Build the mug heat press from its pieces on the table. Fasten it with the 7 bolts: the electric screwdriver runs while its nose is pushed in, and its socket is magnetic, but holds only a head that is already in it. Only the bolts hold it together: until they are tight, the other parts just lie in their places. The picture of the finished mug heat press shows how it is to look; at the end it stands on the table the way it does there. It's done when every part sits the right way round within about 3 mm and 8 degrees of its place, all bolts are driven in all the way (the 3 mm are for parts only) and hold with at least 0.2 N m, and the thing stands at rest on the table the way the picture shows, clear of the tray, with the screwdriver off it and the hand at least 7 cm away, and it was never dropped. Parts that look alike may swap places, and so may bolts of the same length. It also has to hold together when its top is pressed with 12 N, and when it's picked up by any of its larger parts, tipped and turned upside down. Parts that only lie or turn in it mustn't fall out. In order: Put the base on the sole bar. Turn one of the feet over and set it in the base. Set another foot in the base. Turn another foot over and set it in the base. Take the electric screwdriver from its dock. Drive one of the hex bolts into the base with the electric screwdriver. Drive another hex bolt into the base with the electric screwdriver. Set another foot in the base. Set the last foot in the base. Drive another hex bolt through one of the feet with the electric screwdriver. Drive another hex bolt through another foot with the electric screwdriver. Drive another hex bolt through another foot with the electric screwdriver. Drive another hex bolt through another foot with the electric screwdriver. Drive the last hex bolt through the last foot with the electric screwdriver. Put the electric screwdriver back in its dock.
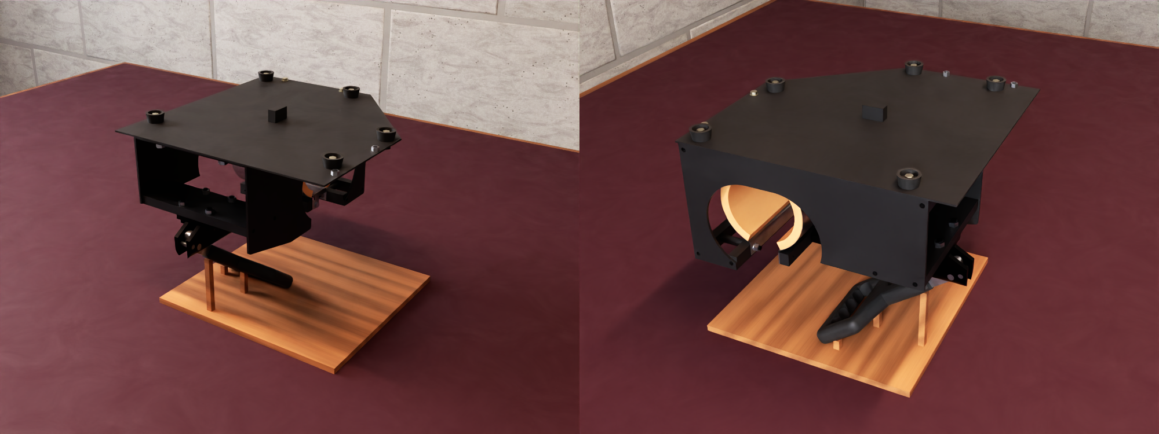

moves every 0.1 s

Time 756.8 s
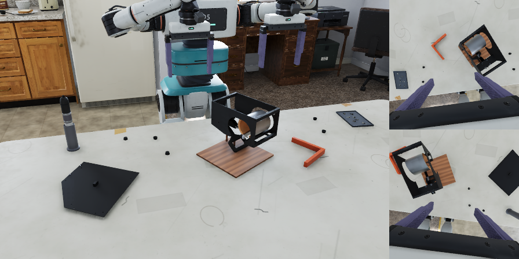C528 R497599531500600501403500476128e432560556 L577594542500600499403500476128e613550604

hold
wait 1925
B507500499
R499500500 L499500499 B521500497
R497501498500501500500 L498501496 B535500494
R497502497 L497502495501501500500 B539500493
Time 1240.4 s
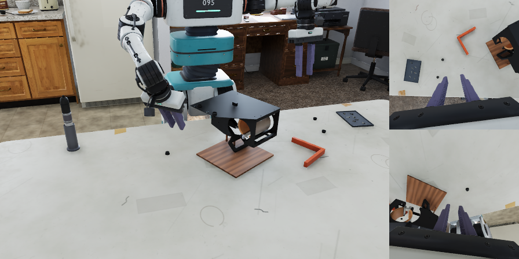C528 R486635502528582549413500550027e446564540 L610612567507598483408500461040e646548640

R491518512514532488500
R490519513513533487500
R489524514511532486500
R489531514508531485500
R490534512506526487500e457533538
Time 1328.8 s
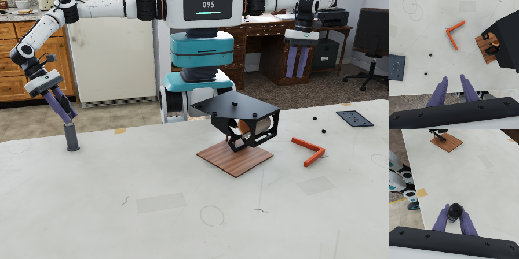C528 R391637521552584484471500404030e375556600 L599614568488598487409484462040e646550641

L465499502502499518500
L462496501502498520500
L459492499502497523500
L458487497502496525500
L459482493501494526500
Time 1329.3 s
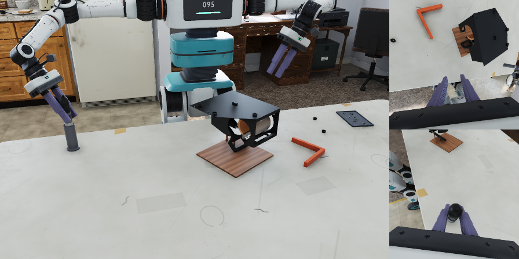C528 R391637521552584484471500404030e375556600 L577611568451587489424452457040e646552641

L461477489501491527500
L466471484502488528500
L473467477502486529500
L481464471502483529500
L491464465503480529500
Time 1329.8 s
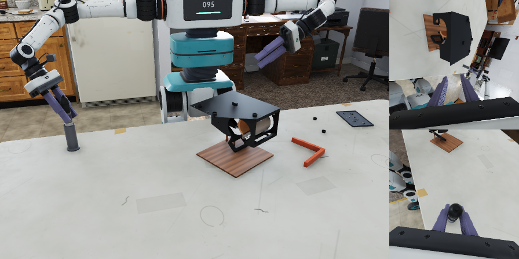C528 R391637521552584484471500404030e375556600 L560595558418552475470424442040e647555643

L503466459504477528500
L515471455506474527500
L528478452508472526500
L540487452509470524500
L551499454512468521500
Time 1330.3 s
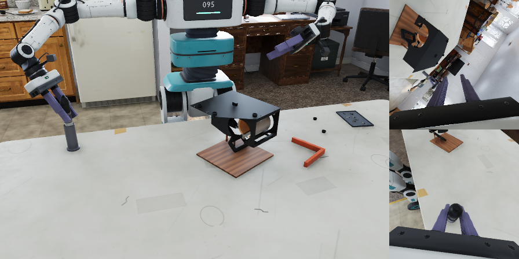C528 R391637521552584485471500404030e375556600 L571581533424516437540435435040e646558645

L560512458515467520500
L567526466517467519500
L572540475520467517500
L578552484523466515500
L583560494526464514500
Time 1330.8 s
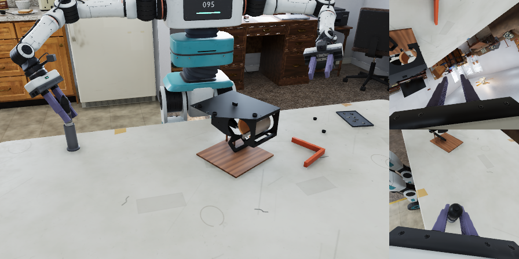C528 R391637521552584484471500404030e375556600 L609599516469526409590477462040e646560648

L586560503526463513500e500504499
Re500500500 L584551508524464511500
L579543514522465509500e499509493
Re500497499 L575532520519465508500
L569532531518465509500e499511494
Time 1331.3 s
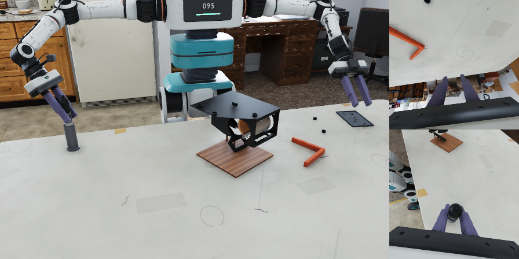C528 R391637521552584484471500404030e375556600 L653626522518563425597502525040e646562645

Re500497499 L562527538517465511500
L550531550518465514500e499510496
Re500497499 L538525556517467516500
L522527561518469520500e499506500
L510518557516472521500
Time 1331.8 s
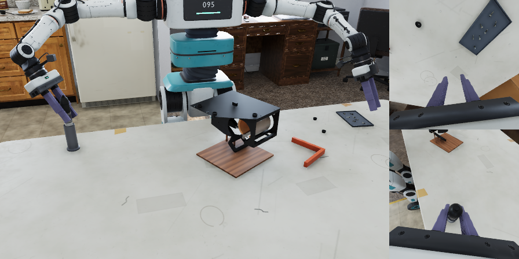C528 R391637521553584484471500404030e375556600 L678640550530590468561508579040e646565644

L497515552515476522500
L491506544512479521500
L485501537510483520500e499503501
L482498531509485519500
L481496526508488518500
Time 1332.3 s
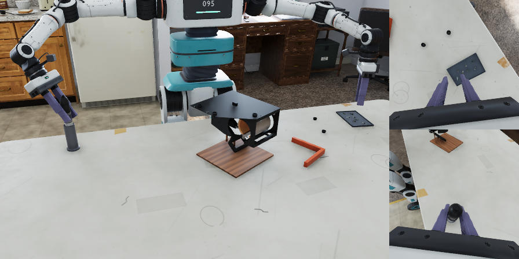C528 R391637521553584484471500404030e376555599 L672644574498600496524505597040e646565645

L482492520506490516500
L484491516505492515500
L486492513504494513500
L488492509503495510500
L491493507502496507500
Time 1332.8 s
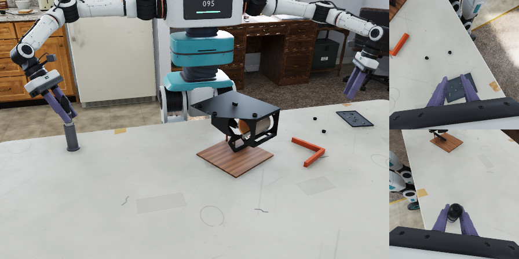C528 R391637521552584484471500404030e376555599 L664640582473596502510501599040e646565646

L494495504501498505500
L496497502501499503500
hold
L500500500
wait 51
L501501500500500500497
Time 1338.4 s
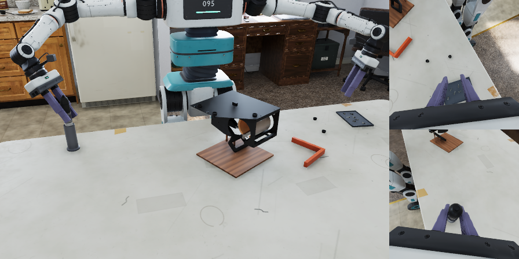C528 R391637521552584484471500404030e376555599 L662638583467594502507500600040e646565646

L505505502
L509511503500500500471
L513523504
L515533505500500500500
L512536503
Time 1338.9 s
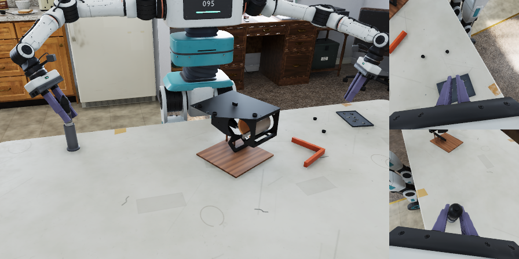C528 R391637521552584484471500404030e376555599 L667648585466594502507500600011e645570642

L509533502
L505525501
L501516500
L500508500
hold
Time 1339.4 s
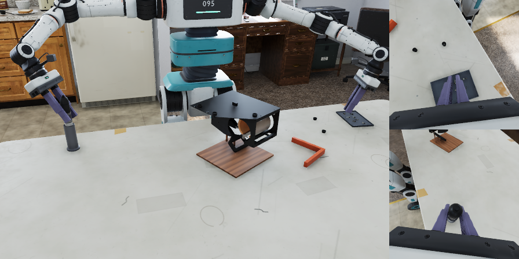C528 R391637521552584484471500404030e376555599 L669660585467594502507500600011e643575638

hold
hold
hold
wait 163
L500502500
L500507500
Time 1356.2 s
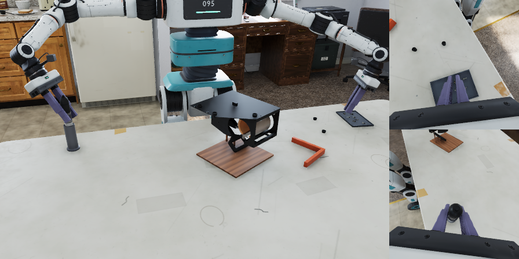C528 R391637521552584484471500404030e376555599 L669660585467594502507500600011e643575638

L499510500
L498511499
L498510499
L499509499
L500506500
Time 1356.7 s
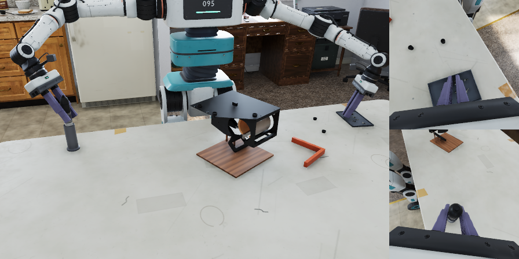C528 R391637521552584484471500404030e376555599 L669666585467594502507500600011e642578636

L500503500
L500502500
L500502499
hold
L500501500
L500501500500500500489
hold
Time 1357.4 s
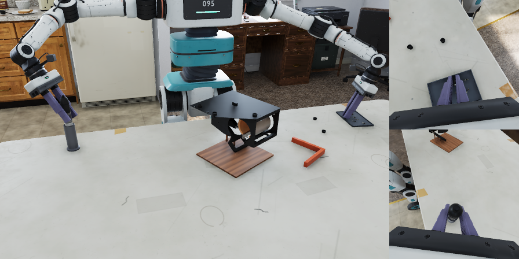C528 R391637521552584484471500404030e376555599 L669666585467594502507500600011e642579635

hold
hold
hold
hold
hold
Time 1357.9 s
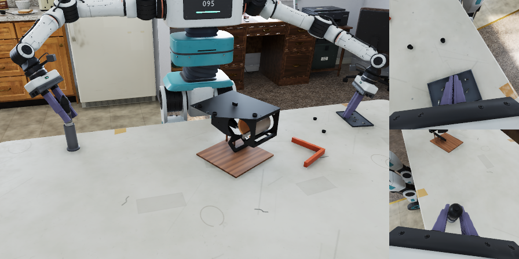C528 R391637521552584484471500404030e376555599 L669666585467594502507500600002e642579635

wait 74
R500497500 L500500500
R500490500 L500497500
R500481501 L500493500
R500472502e498501510 L499489499500499500500
R499466501 L495488498500498500500
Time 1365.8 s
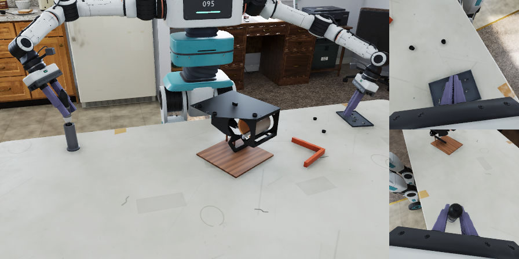C528 R391629521552584484471500404030e375554602 L669664585467594502506500600002e643578637

R501463501 L489487495500496500500
R502461501 L483487492500493499500
R503461500 L476487488499490498500
R506462500 L472487487500486497500
R516464501500501500500 L469487487501480497500
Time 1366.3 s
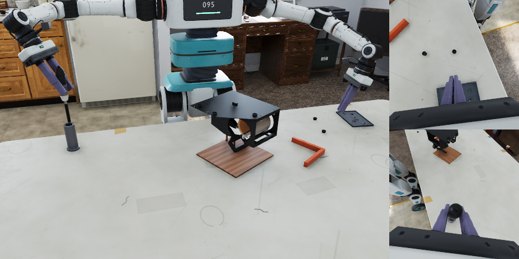C528 R392608521552584484471500404030e374554605 L658656580471596497490500599002e645571646

R527467502501502500500 L469487487501476496500
R537469503502502499500 L471489487501474495500
R544472504502503499500 L474491487502472496500
R549474503502504499500 L478492487503472496500
R550476503503505498500 L482492488504472496500
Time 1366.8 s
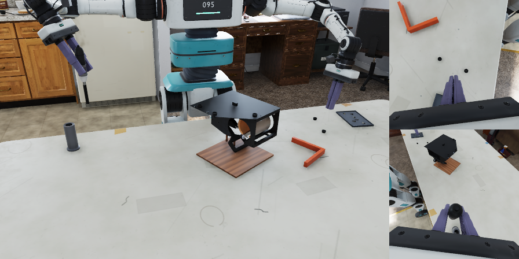C528 R413592523551585484466503406030e374553607 L643650573484598489443500582002e646564652

R550479504503506498500 L484493488504472496500
R549482504504507498500 L485494489504473496500
R547484503505509498500 L486493490505473497500
R547485501505510497500 L487493491506472498500e499512483
R547487500505511496500 L488495492506472498500
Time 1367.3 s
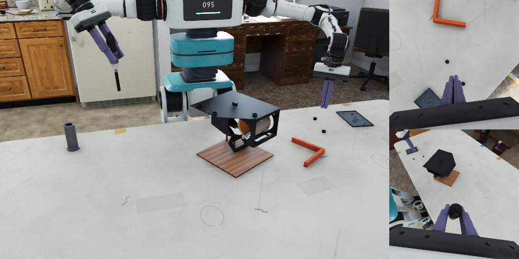C528 R440582525551584483452511413030e375553600 L635646567496600493409500543002e645569645

R546489501505511496500 L488496494506472498500
R546489502506512496500 L488496494506472499500
R546489503506514496500 L488496494506472499500
R545490502506515495500e509495478 L487496494506473500500
R543492503506515494500 L487495495506473501500
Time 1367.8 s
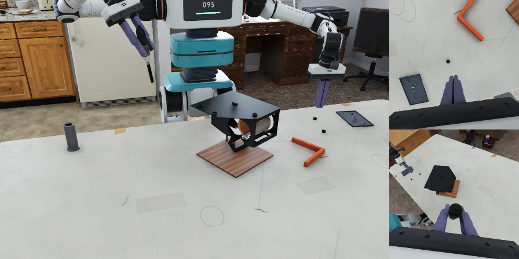C528 R465577526552583479433524429030e380552586 L628644563499600504400500491002e643576634

R542494504505515493500 L487496495506472502500
R541495504505515493500 L486497494506472502500
R541495505505515493500e512494479 L486495495506473502500
R542497507504514492500 L485494496505473503500
R543499509503514492500 L484495496504472504500
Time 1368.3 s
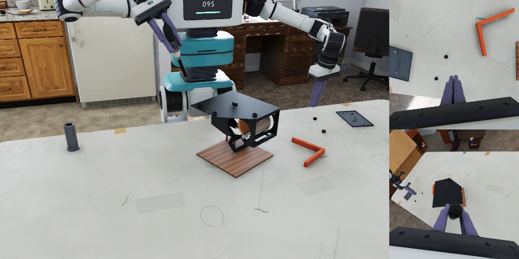C528 R489575528555578471420538453030e387549574 L621641561491599513419500441002e640581626

R543501511503514493500 L484495495504472505500
R544503512502513493500 L483494495504473505500
R545504512502512493500e532491468 L481492495504473505500
R545505512502511494500 L478491494503472506500
R544506511501509495500 L475491493502473506500
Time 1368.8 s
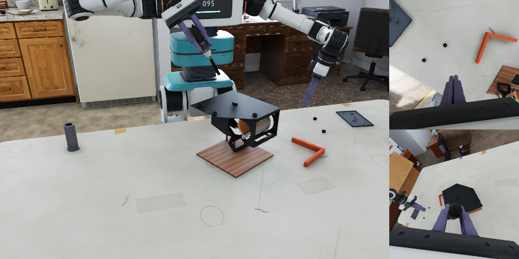C528 R511577534556574461417549473030e403545556 L612638558477597511456500410002e638582624

R545509510501508495500e548494470 L470492492501474506500
R546511510501508495500 L467491491501476506500
R547513510500507496500 L466490490501480505500
R547517510500505497500e559502481 L469491490500485503500
R546521509500504497500 L475493491499490502500
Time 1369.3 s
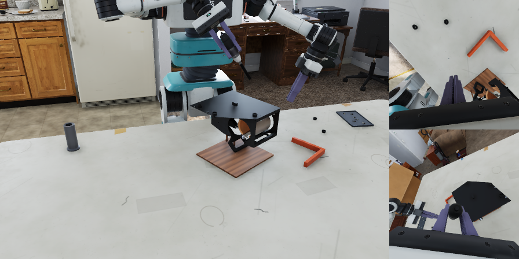C528 R539584540555569453418555486030e434544541 L593633553465594500500500400002e637585624

R543524507500503498500 L481495493499494502500
R539526506500502499500e546514496 L486498496500496502500
R534526504500502499500 L491499497
R524522502 L495500499500499501500
R515518501
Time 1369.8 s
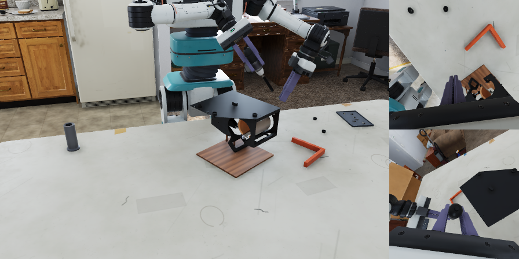C528 R560598543554568450419557490030e458552539 L586631551463593497508500400002e636587622

R510513501
R507509501e507503501
R503504500
hold
L500498500
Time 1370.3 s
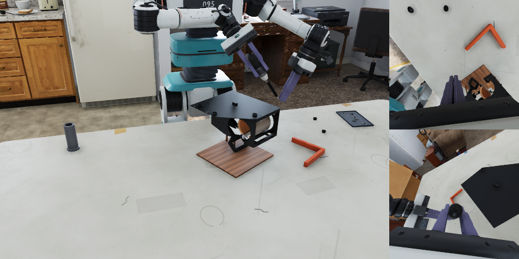C528 R563602544554568451419557490030e462554540 L586631551462593497508499400002e636587622

hold
hold
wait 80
R501499500
R502499501500501499500
R503499502
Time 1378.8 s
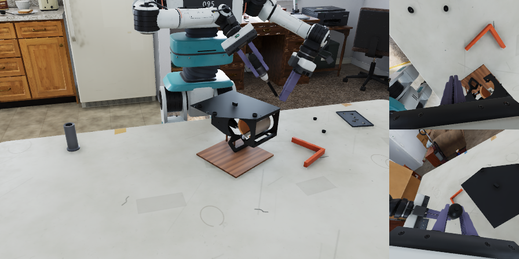C528 R563602544554568450419558490030e462554540 L586631551462593497508499400002e636587622

R502499501500500500500
R502500501
R502501501 L500500500
R501502501
R501501501
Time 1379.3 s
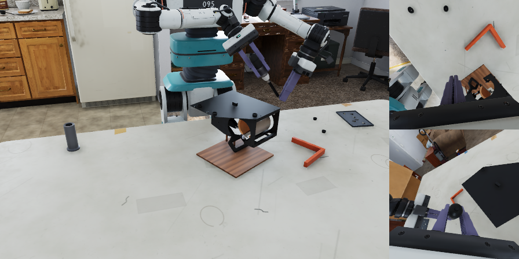C528 R564603544554568450419558490030e463554540 L586631551462593497508499400002e636587622

hold
R501500501
R501501501
hold
R500500500499498500500
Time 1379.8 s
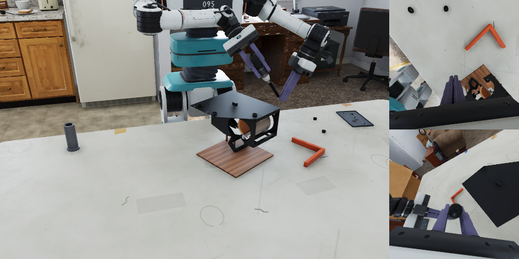C528 R565603544554568450419558490030e464555540 L586631551462593497508499400002e636587622

R501499500496494499500
R501498500494491499500
R501498501493491499500
R501498501495493500500
hold
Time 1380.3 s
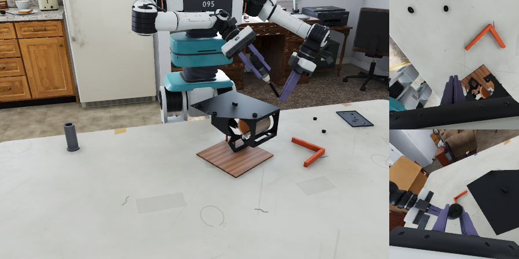C528 R566603544561563452422557474030e460555539 L586631551462593497508499400002e636587622

hold
hold
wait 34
R500499500499499499500
R501499500497496499500e495497500
R501500500495493500500 Le501498499
